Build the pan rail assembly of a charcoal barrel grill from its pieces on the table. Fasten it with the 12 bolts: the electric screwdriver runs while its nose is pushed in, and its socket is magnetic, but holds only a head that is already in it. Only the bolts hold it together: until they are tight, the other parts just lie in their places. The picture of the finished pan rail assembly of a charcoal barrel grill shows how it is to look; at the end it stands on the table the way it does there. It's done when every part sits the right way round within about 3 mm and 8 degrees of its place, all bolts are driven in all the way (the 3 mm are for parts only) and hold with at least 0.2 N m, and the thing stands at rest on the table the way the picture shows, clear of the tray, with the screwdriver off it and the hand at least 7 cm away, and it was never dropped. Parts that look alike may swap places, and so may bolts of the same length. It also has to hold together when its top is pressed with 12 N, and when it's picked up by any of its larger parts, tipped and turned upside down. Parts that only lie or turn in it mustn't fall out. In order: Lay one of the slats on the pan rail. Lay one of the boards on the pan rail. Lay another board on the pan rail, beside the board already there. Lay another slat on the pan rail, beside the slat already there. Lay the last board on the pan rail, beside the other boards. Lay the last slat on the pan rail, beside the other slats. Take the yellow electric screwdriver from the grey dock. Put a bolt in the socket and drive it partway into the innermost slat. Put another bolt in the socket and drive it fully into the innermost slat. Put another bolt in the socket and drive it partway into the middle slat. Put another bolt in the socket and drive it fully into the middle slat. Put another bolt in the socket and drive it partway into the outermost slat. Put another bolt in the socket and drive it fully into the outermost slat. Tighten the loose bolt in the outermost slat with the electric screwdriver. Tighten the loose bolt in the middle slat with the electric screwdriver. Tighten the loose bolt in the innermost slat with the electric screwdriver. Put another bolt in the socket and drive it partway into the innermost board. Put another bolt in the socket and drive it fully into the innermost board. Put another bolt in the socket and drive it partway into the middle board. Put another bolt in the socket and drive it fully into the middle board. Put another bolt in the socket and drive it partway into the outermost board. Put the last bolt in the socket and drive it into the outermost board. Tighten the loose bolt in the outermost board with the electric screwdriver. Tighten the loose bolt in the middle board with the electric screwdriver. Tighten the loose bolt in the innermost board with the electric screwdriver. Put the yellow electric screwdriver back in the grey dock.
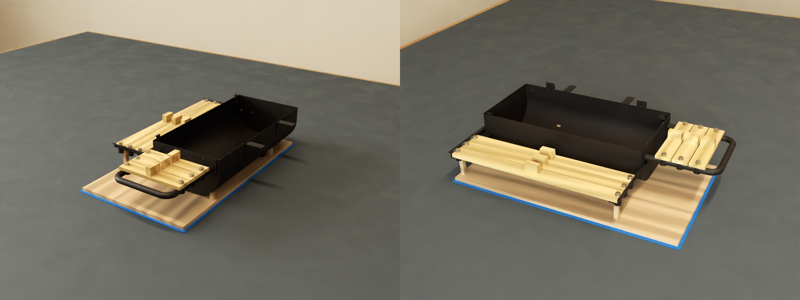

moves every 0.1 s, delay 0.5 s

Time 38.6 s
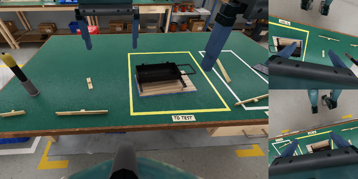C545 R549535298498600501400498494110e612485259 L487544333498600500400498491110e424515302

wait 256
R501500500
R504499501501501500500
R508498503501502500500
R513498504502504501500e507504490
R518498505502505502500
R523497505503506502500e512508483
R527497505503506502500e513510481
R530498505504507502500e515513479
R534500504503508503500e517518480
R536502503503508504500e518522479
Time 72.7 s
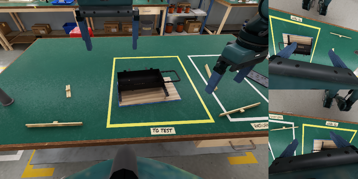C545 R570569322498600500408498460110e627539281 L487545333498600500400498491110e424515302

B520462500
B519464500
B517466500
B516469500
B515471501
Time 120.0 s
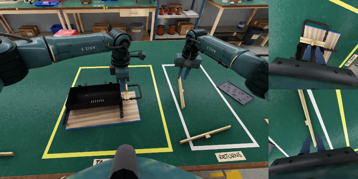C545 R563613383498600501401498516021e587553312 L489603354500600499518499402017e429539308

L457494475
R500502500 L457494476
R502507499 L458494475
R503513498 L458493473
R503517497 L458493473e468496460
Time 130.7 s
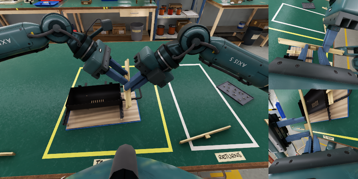C545 R497572323430571493571570504004e603559303 L496570332569573503507497400034e395537289

hold
hold
hold
hold
hold
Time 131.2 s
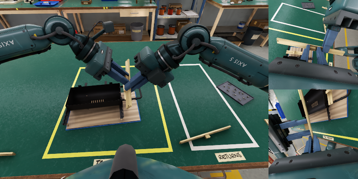C545 R497572323430571493571570504004e603559303 L497571332569573503507497400020e395537290

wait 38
R499499500500500501515
hold
R500499500500500500500
R500500500
R501499500
R506494501
R513488501
R521485500501499499500
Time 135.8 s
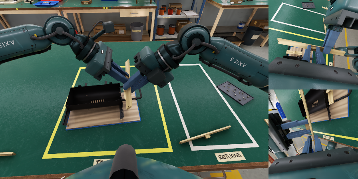C545 R497572323430571493571571504016e603559302 L497571332569573503507497400017e395537290

R527487499504495498505 L499500500501501501500
R536498498510488494500 L496503499503504503500
R543512496515480490500 L492507499506508505500
R547521494519475488497 L485512499510515509500e500496499
R549524493520473487500e523497477 L479516500513520513500
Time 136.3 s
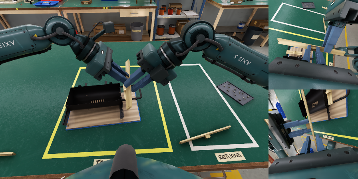C545 R500570323430571493571570504019e605557302 L497571332569573503507497400017e395537290

R551523493519472487500 L475519500515524516500
R551521494517471487500 L473521499516527517500
R552524494516470487500 L472524498515529517500
R552522495515469487500 L472522498513529517500
R551522495513469486500 L472521498511530517500
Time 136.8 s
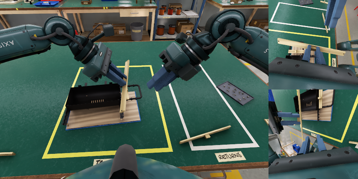C545 R518570322441580492573558536022e615554294 L494573331563577502495506400017e395536290

R550522495511468486500 L472521499510531517500
R550523495509468486500 L471522499508532517500
R550523494508467486500 L472522499506532516500
R549523494506467486500 L474520499504530515500
R545523495505469487500 L478519500503526514500
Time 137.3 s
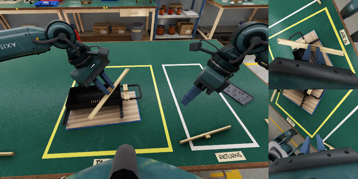C545 R545582319463593495550525583021e626552280 L480585330538592499446522419017e395535289

R536524497504476490500 L484520500502519510500
R524526498502483493500 L491522500501512506500
R513527499501491496500 L496523500501505503500
R505527500501496498500 L499523500
R501523500 L500520499500500500500
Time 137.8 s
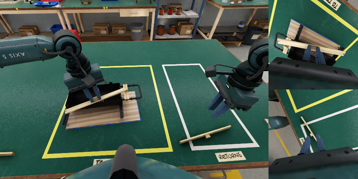C545 R570594316489599498498502600021e633549267 L465596329510600498407508464017e396535290

R499517500 L500515499e501504501
R500509500 L500508500
hold
hold
hold
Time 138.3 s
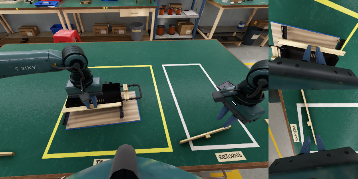C545 R582608315500600501472500596021e635548261 L460607329498600500401498483017e397539292

hold
hold
hold
hold
hold
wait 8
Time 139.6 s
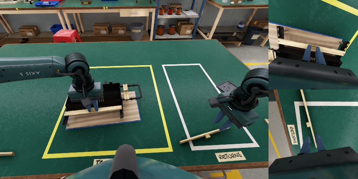C545 R582612315500600501471499596021e635549261 L460612329499600500401499483017e397540292

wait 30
L500502501
L499504501
L499505501
L499504500
L500504501
L500504501
L500500500500500500500
hold
hold
hold
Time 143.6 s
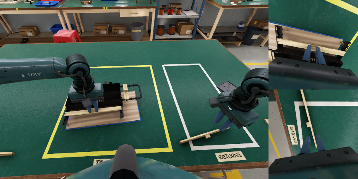C545 R582612315500600501471499596021e635549261 L460613330498600500401498483017e398541292

hold
hold
hold
hold
hold
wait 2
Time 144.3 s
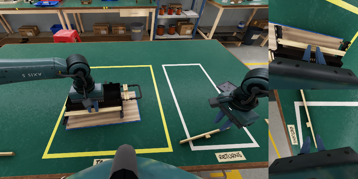C545 R582612315500600501471499596021e635549261 L460613330498600500401498483017e398541292

L500501500500500499500
L500502500
L500503500
L500504500
L500500500500500500500
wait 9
L500501499500500499500
hold
L500502500
L500503500
L500503501500500499500
L500500500500500500500
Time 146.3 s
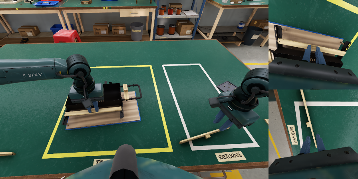C545 R582612315500600501471499596021e635549261 L460613330498600500401498483017e398541293

hold
hold
hold
L500500500500500499500
hold
hold
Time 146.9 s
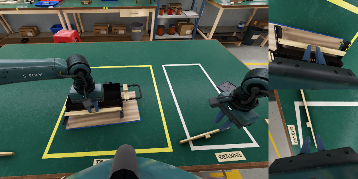C545 R582612315500600501471499596021e635549261 L460614330497600500401497483017e398541293

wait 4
L501501500
hold
L501502500
L500502501
hold
L499501500
L499502500
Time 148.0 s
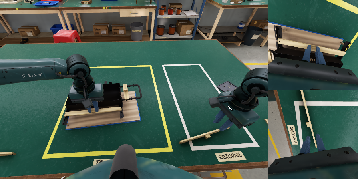C545 R582612315500600501471499596021e635549261 L460613330498600500401498483017e398541292

hold
L499503500
L500500500
L499500500
hold
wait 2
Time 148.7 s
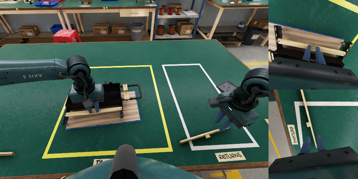C545 R582612315500600501471499596021e635549261 L460614330499600500401499483017e398542292

hold
hold
hold
hold
hold
hold
L498500501
hold
hold
hold
hold
hold
hold
hold
hold
hold
hold
hold
hold
hold
hold
hold
hold
hold
hold
hold
hold
hold
hold
hold
hold
hold
hold
hold
hold
hold
hold
hold
hold
hold
hold
hold
hold
hold
hold
hold
hold
hold
hold
hold
hold
hold
hold
L498500500
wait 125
L499501500
L499502500
hold
L499503500
hold
L500500500
hold
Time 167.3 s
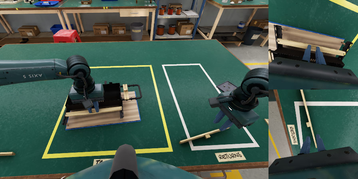C545 R582612315500600501471499596021e635549261 L460614330498600500401498483017e398542292

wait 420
L499500500500500500514
L499500500500500500510
hold
hold
hold
L500494500
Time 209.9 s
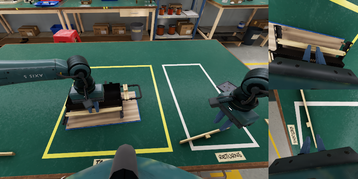C545 R582612315500600501471499596021e635549261 L460614330498600500401498483017e398542293

L500485499
L493478496
L483476491
R501504500 L471477485
R503510500 L462479480
R505515500 L457480478
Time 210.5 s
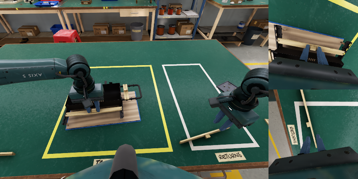C545 R582612315500600501471499596021e635549261 L460613330498600500401498483027e398542292

R505518500 L455481477
R504517500 L457483478500500500500
R502515500 L459484479
R501513500 L467487484
R501511500 L477490489
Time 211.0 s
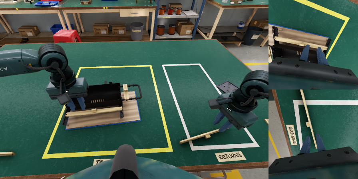C545 R582615315500600501471499596021e635550261 L447601323498600500401498483027e388537283

R500508500 L488495494
hold
L499500500
R500499500500500500479
hold
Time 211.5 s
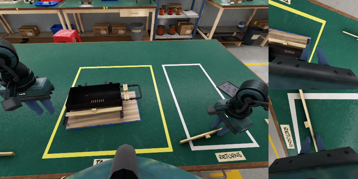C545 R584623315500600501472499596021e635551261 L427593313499600501401499483027e375536261

hold
hold
hold
hold
hold
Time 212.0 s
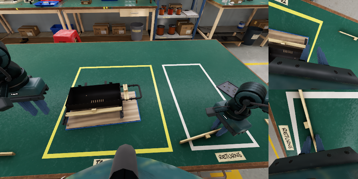C545 R584624315500600501472499596013e634552261 L425592311499600500401499483027e373536258

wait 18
R500499500 L501499500500500499507
R500491501 L504497501499497498500
R500481501 L509495503499493497500
R499470501500501500500 L516491505499488494500e503494507
R497463501499502501500 L522487506499484491500
R487461501499508503500 L529483509498479489500
R475465501497515506500 L533480511497476487500
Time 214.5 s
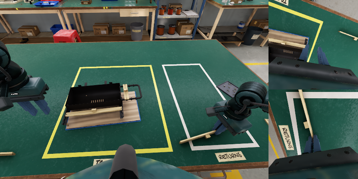C545 R584624315500600501472499596004e634552261 L425592312499600500401499483034e373536258

R461471503496522510500 L536478512495475486500
R451476504495528512500 L537478512494474486500
R445480505494531513500 L537479512493474486500e508493514
R444480505493531513500 L536479512492475486500
R445480505492531513500 L535478512491476486500
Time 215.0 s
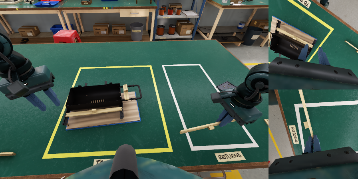C545 R580607315497600500479499598004e635549261 L436586315514599499411512456034e375534262

R445479506490530513500 L535478511490476486500
R445478506488530513500 L535479511489476485500
R446478505487530513500e481506528 L535480512488477485500
R447478505486529513500 L534479512486478485500e510495512
R448478504485528513500 L534479510486479486500
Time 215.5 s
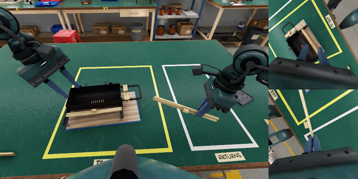C545 R555595317476597496528511595004e629554273 L455575322538592499445522420034e379531270

R448478504483527512500 L531481509487482487500
R447479503482527512500 L528487508489485489500
R448481504482525512500 L523497507493490493500
R452483505482523512500 L520506504497495497500
R464486505486518509500 L514510502499498499500
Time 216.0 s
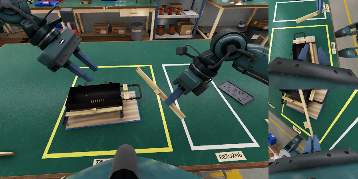C545 R527583320452588493566541563004e619558288 L474562328561580501487511401034e384529276

R476491504491512506500 L509508501
R489495501496506503500 L504504500
hold
R500500500 L500501500
hold
